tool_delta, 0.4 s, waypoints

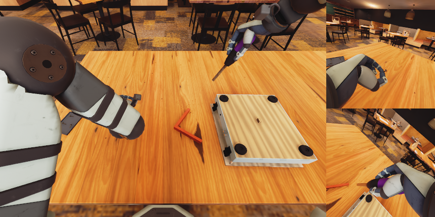R 224 241 431, -25 96 -9, -16 5 99, 25, tips 13 16 105, 18 52 106, 4 54 106, -11 46 102. L -125 430 411, 43 52 74, 86 2 -52, 0, tips 15 -33 90, 16 -44 92, 5 -36 58, -8 -35 51. Base. Head 0 50. Camera 557, 0 77 64, 100 0 0

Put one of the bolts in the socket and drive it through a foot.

R511511493499509503485t500521494i499489496m500490496r500500500 L533537523473519512500t500498499i500502499m500500500r500500500 B500500500
